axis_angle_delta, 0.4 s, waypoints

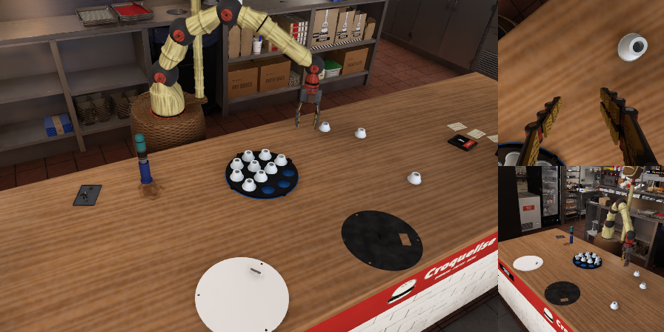R 461 528 79, 3 -2 -100, 50 86 0, 68. Base. Camera 1670 -444 988, -69 39 -61, 47 88 3

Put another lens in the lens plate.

position: -2.3 13.6 -1.6; rotation: 0.59 0.80 0.11 2.4
